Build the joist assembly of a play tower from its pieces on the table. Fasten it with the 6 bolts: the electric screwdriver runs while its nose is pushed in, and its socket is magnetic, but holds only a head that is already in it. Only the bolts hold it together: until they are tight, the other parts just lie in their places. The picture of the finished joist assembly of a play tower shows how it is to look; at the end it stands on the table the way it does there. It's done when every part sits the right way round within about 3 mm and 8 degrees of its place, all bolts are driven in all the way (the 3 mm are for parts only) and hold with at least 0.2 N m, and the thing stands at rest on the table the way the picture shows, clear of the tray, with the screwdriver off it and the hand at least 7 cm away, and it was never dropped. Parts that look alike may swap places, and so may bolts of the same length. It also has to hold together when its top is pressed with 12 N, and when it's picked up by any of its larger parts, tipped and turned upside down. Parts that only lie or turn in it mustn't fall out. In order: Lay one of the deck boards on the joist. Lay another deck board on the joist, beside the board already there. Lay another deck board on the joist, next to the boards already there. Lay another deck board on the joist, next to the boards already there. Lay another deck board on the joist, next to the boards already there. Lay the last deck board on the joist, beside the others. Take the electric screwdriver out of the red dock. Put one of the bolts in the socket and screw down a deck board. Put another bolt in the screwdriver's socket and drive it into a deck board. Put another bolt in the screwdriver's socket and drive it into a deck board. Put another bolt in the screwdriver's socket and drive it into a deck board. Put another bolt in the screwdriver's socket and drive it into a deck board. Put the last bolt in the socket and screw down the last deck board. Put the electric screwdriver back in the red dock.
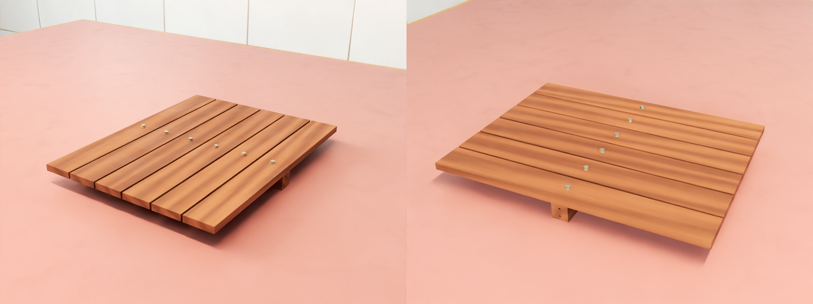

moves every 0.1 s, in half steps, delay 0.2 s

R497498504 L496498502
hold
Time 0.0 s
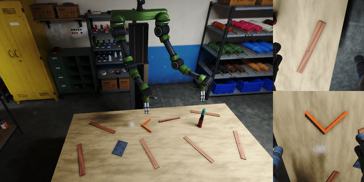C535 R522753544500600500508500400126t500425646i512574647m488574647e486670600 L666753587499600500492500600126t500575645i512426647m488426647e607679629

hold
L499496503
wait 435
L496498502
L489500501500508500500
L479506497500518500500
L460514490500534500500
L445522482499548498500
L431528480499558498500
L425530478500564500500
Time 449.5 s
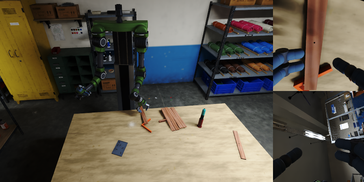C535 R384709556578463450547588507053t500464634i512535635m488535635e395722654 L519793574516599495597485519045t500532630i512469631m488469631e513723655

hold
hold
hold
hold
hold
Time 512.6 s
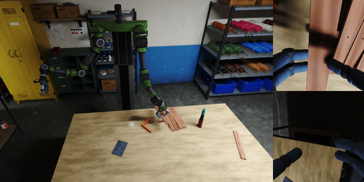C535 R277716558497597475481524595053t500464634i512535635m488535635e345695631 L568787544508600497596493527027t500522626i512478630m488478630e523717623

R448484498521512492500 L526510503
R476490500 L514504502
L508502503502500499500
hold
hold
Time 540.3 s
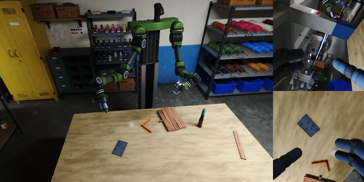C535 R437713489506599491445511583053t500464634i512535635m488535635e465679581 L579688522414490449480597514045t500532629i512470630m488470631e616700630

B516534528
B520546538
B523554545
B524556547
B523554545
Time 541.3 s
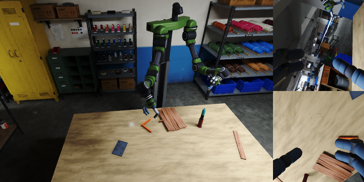C535 R530713471507599493427510568053t500464634i512535635m488535635e535679568 L661688537429490431478597509045t500532629i512470630m488470631e670700651

B513516516
B522528527
B529539537
B534546543
B536549547
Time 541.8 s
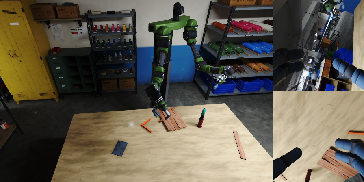C535 R553714467510599494423512563053t500464634i512535635m488535635e553679565 L678687540433491426478597508045t500532629i512470630m488470631e684700656

B535548545
B531543541
B525534533
B517523523
B509511511
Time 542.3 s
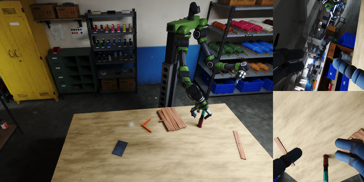C535 R624713466509599495414510550053t500464634i512535635m488535635e604680562 L736688559446490416476597504045t500532629i512470630m488470631e718700672

B507506507
B513509513
B524518523
B534527532
B542533539
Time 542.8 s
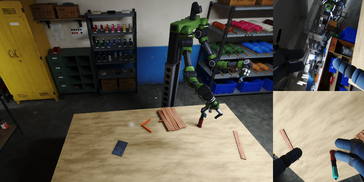C535 R646714466511599496411512544053t500464634i512535635m488535635e628679561 L751687566451491413477597502045t500532629i512470630m488470631e734700680

B546536543
B546536544
B542534541
B535528534
B526521525
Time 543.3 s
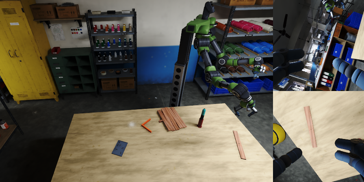C535 R709713470510599497406510531053t500464634i512535635m488535635e669680561 L800689584464490407476597499045t500532629i512470630m488470631e759700692

B516512516
hold
hold
hold
hold
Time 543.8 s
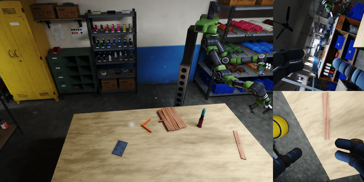C535 R735713476510599497404510525053t500464634i512535635m488535635e695680564 L818688595470490405476597497045t500532629i512470630m488470631e774700702

hold
hold
hold
hold
hold
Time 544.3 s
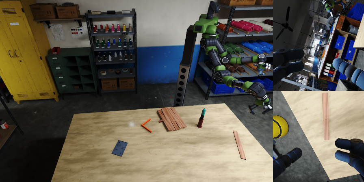C535 R734713475510599497404511525053t500464634i512535635m488535635e695679564 L818688595470490405476597497045t500532629i512470630m488470631e774700702

hold
hold
hold
hold
hold
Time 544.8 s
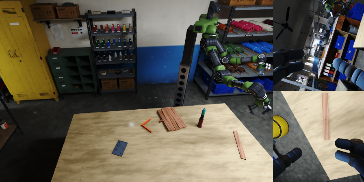C535 R733713475511599498404511525053t500464634i512535635m488535635e695679564 L817688594470490405476597498045t500532629i512470630m488470631e774700702

hold
R497502504 L497502504
R497510504e501508497 L496510502e503510496
R497522504e501520497 L497522504e503522496
R499534503e503534496 L499534503e503536496
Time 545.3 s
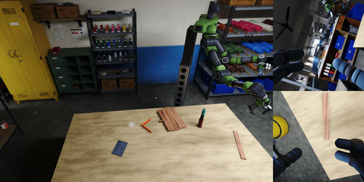C535 R734714475510599497404511525053t500464634i512535635m488535635e695679564 L817688594470490405476597497045t500532629i512470630m488470631e774700702

R499542503e503542496 L500544504e503544496
R499554503e501554497 L499556503e503554496
R500562504e501562497 L497564504e503564496
R498572505e501572497 L497572504e503574496
R497578504e503580496 L497578504e505582496
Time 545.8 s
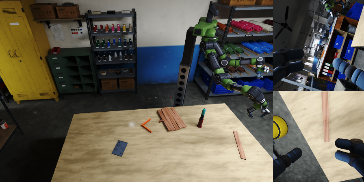C535 R734723475510599497404511525053t500464634i512535635m488535635e695687564 L817698594470490405476597498045t500532629i512470630m488470631e774708702

R499584503e502590495 L499584503e506592495
R499586503e503598492 L499588503e508604494
R499590503e504608489 L499592503e509614491
R499590503e505616487 L499592503e511624490
R498590501e505622482 L499590503e515632489
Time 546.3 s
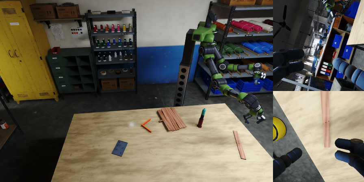C535 R734741475511599496404511526053t500464634i512535635m488535635e694702565 L817716594471490405476597497045t500532629i512470630m488470631e773721703

R500584500e506626480 L501586502e517638485
R500580500e507628477 L501582502e521644483
R500574500e506630475 L501576502e523646483
R500566500e507628472 L501568502e524646480
R501558497e508624470 L501558502e524642480
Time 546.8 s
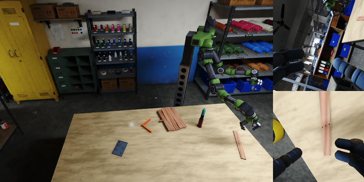C535 R734761476511599495404512526053t500464634i512535635m488535635e694717567 L817735594471490405477597497045t500532629i512470630m488470631e771735704

R501548497e507616468 L501548502e525636479
R501536497e507606468 L501538502e525626479
R499524498e508592470 L503526501e525612479
R499512498e506576471 Le524594480
Re505560473 Le522576481
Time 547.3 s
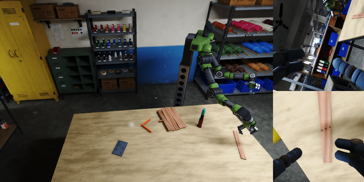C535 R734773475511599495404512526053t500464634i512535635m488535635e694732567 L817748595471490405477597497045t500532629i512470630m488470631e772750704

Re505544478 L500498500e519558484
Re505532482 Le515544486
hold
hold
hold
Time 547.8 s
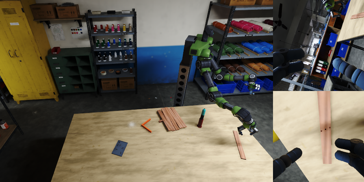C535 R734774475510599497404511525053t500464634i512535635m488535635e695740564 L817748594470490405476597498045t500532629i512470630m488470631e774760702

hold
hold
R499502503 L499504503
R499514503e501514497 L499516503e504516498
R499532503e501532497 L499532503e503534496
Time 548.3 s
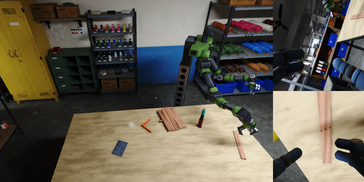C535 R734774475510599497404511525053t500464634i512535635m488535635e695740564 L817748594470490405476597497045t500532629i512470630m488470631e774760702

R499546503e501548497 L499546503e503550496
R499548503e501550497 L499548503e503550496
R499538503 L499540503
Le502522499
hold
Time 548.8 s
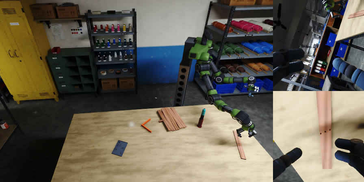C535 R734782475510599498404511525053t500464634i512535635m488535635e695747564 L817756594470490405476597498045t500532629i512470630m488470631e774767702

hold
R499498503
L499500503
hold
hold
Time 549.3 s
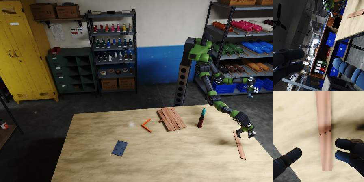C535 R734784475510599497404511525053t500464634i512535635m488535635e695750564 L817758594470490405476597497045t500532629i512470630m488470631e774770702

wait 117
R498502505t500501500i500499500
R496518511t500504499i500497499m500498499
R493542517t500507498i500495499m500496499
R491574527t500511496i500492498m500492498
R487596533500502500500t500510496i500493498m500492498
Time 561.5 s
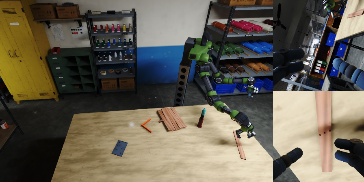C535 R733786476510599498404511525050t500466633i512533634m488534635e695751564 L817758594470490405476597498045t500532629i512470630m488470631e774770702

R486602536t500511494i500491496m500491496
R485590529t500494499i500503498m500503497
R489566519
R494544510
R497526504
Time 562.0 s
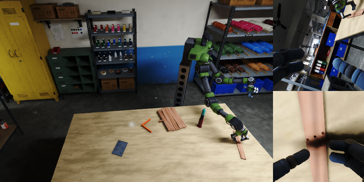C535 R731807482510599498404511526038t500472629i512528631m488528631e692762573 L817758594470490405476597498045t500532629i512470630m488470631e774770702

R499516503
Rt500498501
R497512504t500500501i500499500m500499500
Rt500504501i500495500m500495500
hold
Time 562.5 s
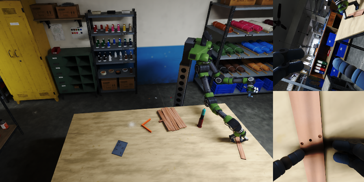C535 R730809482511599497404511526044t500469628i512530630m488531630e692762573 L817758595470490405476597497045t500532629i512470630m488470631e774770702

hold
Rt500504501i500495500m500496500
R495512504i500495500m500496500
Rt500504501m500496500
Ri500496501m500496501
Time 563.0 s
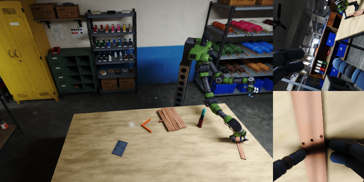C535 R731809482512599497404512526036t500472628i512524630m488525630e692762573 L817758595470490405476597497045t500532629i512470630m488470631e774770702

Rt500504501i500496501m500496501
Ri500495500m500496500
Rt500499501i500495500m500495500
Ri500497500m500495500
Ri500500499m500495500
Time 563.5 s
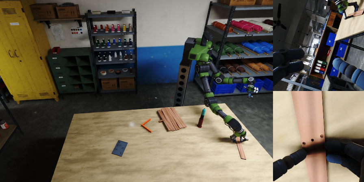C535 R731809482512599497404512526029t500472629i512518631m488519631e692762573 L817758595470490405476597497045t500532629i512470630m488470631e774770702

Rt500499501m500495500
Rt500504499i500496498m500497498
Rt500512496i500491497m500493496
Rt500518492i500487494m500489493
Ri500488494
hold
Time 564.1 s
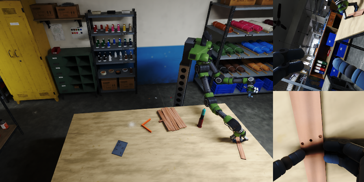C535 R731809482512599497404512526026t500471627i512515630m488515630e692762573 L817758594470490405476597497045t500532629i512470630m488470631e774770702

hold
hold
hold
Rt500517493
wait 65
Rt500511496i500492496m500492496
Rt500503499i500498499m500498499
Rt500499500i500501500m500501500
Rt500497501i500503500m500503500
Rt500496504i500504500m500504500
Rt500494508i500507500m500508500
Rt500491512i500513501m500516501
Ri500512501m500512500
Rt500488510m500508500
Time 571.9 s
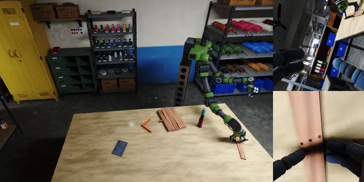C535 R730809482512599496404512526035t500470631i512522630m488523630e692762573 L817758595470490405476597497045t500532629i512470630m488470631e774770702

Rt500485508
Rt500484507
hold
R500514504t500494502
R500504504t500496501
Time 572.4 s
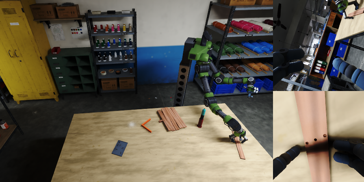C535 R730809482513599496404513526056t500458640i512531631m488531631e692763573 L817758595470490405476597497045t500532629i512470630m488470631e774770702

R502492504t500489507i500505507m500505507
R503476505t500488508
R502460504t500488506i500510511m500509511
R501444497t500489501i500515512m500514512
R500430491499500503500t500493498i500512508m500511508
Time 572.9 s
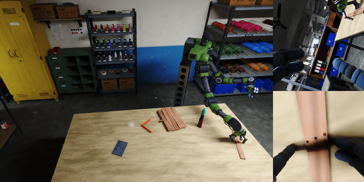C535 R731806482511599497404511526074t500445648i512537638m488537638e692763573 L817759594470490405476597498045t500532629i512470630m488470631e774770702

R500428482t500489498i500513504m500513504
R502434477501500502500t500494498i500512501m500512501
R500438473t500487499i500518500m500519500
R500444476501500502500t500495500i500510500m500510500
R499454483t500493500i500512500m500513500
